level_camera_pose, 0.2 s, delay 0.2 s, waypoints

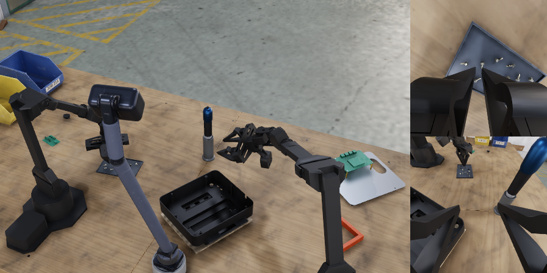R 42 1118 1325, -76 53 39, 37 -14 92, 56. L -366 1254 1415, 0 100 0, 98 0 22, 9. Camera 1282, -1 63 78, 100 2 0
R511780581424553539537486592056 L408813604500600500598500522009

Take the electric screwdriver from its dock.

R511776600431536562566497575056 L409813604500600500597500522009
